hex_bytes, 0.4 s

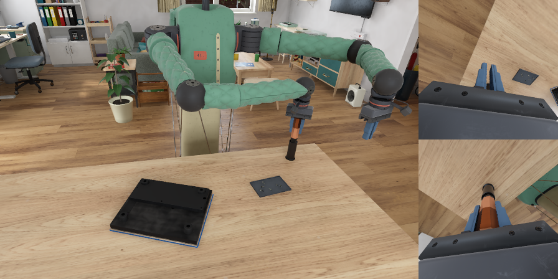R 410 599 1100, 0 100 0, -93 0 36, 31. L 600 497 874, 0 100 0, -90 0 -44, 8. Base. Camera 758, 1 51 86, 100 -1 0

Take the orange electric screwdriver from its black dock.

7FB7F0590800800800FED7FC7FD808800800800EAD800800800
